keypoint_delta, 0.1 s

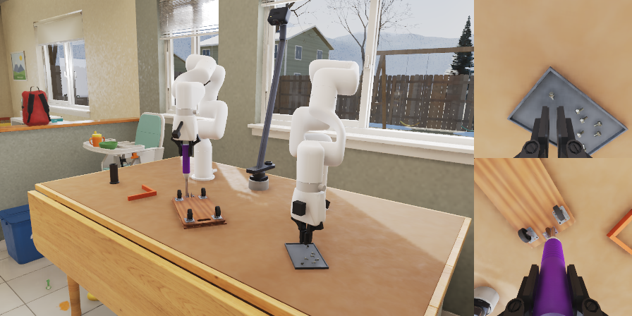R -210 275 1389, 0 100 0, -97 0 25, 31. L 222 450 959, 0 100 0, 68 0 -73, 8. Camera 500, 0 21 98, 100 -2 0

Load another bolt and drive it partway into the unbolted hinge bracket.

R501500501469501507529501491 L500500500503500497497500503
